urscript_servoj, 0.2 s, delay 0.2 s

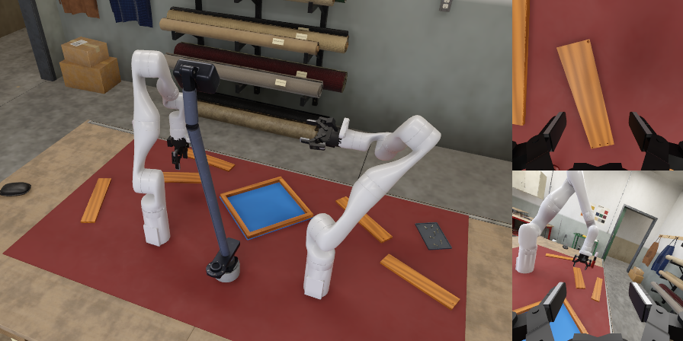R joints -44 45 -46 105 -62 73 153, 483 -134 1138, -1 100 -2, 94 2 35, 85. L joints -16 24 -4 117 3 40 93, 417 415 877, -1 0 -100, -99 -14 1, 85. Camera -997 -499 2074, 74 29 -60, 37 -93 1
servoj([-0.7668, 0.7856, -0.7966, 1.8258, -1.0820, 1.2739, 2.6786]) # right
rq_move(0) # right
servoj([-0.2844, 0.4245, -0.0627, 2.0373, 0.0478, 0.6901, 1.6228]) # left
rq_move(0) # left

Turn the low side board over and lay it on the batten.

servoj([-0.7734, 0.7915, -0.8004, 1.8408, -1.0992, 1.2687, 2.6889]) # right
servoj([-0.3136, 0.5656, 0.0014, 2.0390, 0.0152, 0.5360, 1.5184]) # left
